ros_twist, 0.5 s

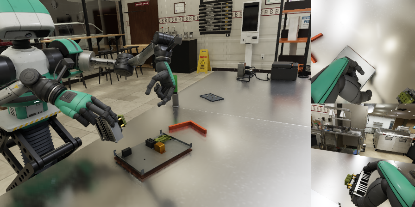R 598 -104 240, 33 47 -82, 94 -21 26, 61, tips 15 10 125, 24 86 125, 6 87 125, -10 43 56, -22 42 51. L 633 106 252, -22 -79 -57, -48 -42 77, 28, tips 15 -17 124, 15 -77 125, 7 -44 74, -10 -41 66, -21 -39 59. Base. Camera 1040 -516 484, -52 79 -32, 85 53 -6

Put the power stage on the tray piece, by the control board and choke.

right_twist: {linear: {x: 0.014, y: 0.184, z: -0.008}, angular: {x: 0.56, y: -0.11, z: -0.13}}
right_gripper: {position: 0.047}
right_thumb: {thumb_x: 0.000, thumb_y: 0.000, thumb_z: 0.000}
right_index: {index_x: 0.000, index_y: 0.000, index_z: 0.000}
right_middle: {middle_x: 0.000, middle_y: 0.000, middle_z: 0.000}
right_ring: {ring_x: 0.000, ring_y: 0.000, ring_z: 0.000}
right_little: {little_x: 0.000, little_y: 0.000, little_z: 0.000}
left_twist: {linear: {x: 0.005, y: -0.015, z: 0.022}, angular: {x: -0.09, y: 0.17, z: 0.09}}
left_gripper: {position: 0.029}
left_thumb: {thumb_x: 0.000, thumb_y: 0.000, thumb_z: 0.000}
left_index: {index_x: 0.000, index_y: 0.000, index_z: 0.000}
left_middle: {middle_x: 0.000, middle_y: 0.000, middle_z: 0.000}
left_ring: {ring_x: 0.000, ring_y: 0.000, ring_z: 0.000}
left_little: {little_x: 0.000, little_y: 0.000, little_z: 0.000}
cmd_vel: {linear: {x: 0.000, y: 0.000}, angular: {z: 0.000}}
